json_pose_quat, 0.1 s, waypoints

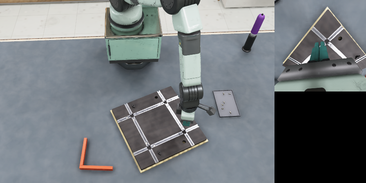R 447 207 62, 2 7 -100, 97 -24 0, 6. Camera 1001 -31 1071, -58 3 -81, 5 100 0
{"arm": {"position": [0.447, 0.207, 0.062], "rotation": [0.023, -0.787, -0.615, -0.030], "gripper": 0.006}}

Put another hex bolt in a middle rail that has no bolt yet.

{"arm": {"position": [0.450, 0.200, 0.051], "rotation": [0.002, -0.777, -0.630, -0.002], "gripper": 0.007}}
